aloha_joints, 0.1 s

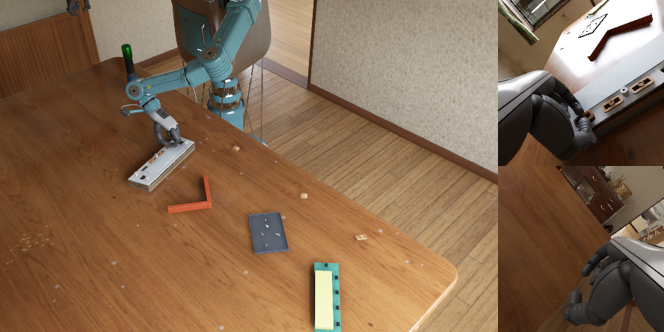R joints 44 98 -24 127 88 -60 22, 431 -371 262, 0 0 -100, 97 26 0, 15, tips 17 26 107, 17 68 108, 6 43 74. L joints 79 31 -94 77 54 -112 161, 521 330 25, 7 17 -98, 36 -92 -13, 2, tips 19 -34 106, 19 -57 107, 7 -45 66. Torso joints 254. Base. Camera 1206 1492 1044, -51 -57 -64, -74 68 -1
[1.379, 0.545, -1.635, 1.337, 0.941, -1.956, 2.808, 0.02, 0.019, -0.034, 0.106, 0.019, -0.057, 0.107, 0.007, -0.045, 0.066, 0.764, 1.702, -0.415, 2.212, 1.542, -1.041, 0.379, 0.16, 0.017, 0.026, 0.107, 0.017, 0.068, 0.108, 0.006, 0.043, 0.074, 0.254, 0.000, 0.000, 0.000]

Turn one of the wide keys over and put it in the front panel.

[1.374, 0.545, -1.635, 1.335, 0.940, -1.953, 2.810, 0.01, 0.019, -0.037, 0.105, 0.019, -0.054, 0.107, 0.007, -0.045, 0.065, 0.763, 1.700, -0.413, 2.212, 1.541, -1.044, 0.380, 0.16, 0.017, 0.025, 0.106, 0.017, 0.069, 0.108, 0.006, 0.043, 0.073, 0.254, 0.000, 0.000, 0.000]
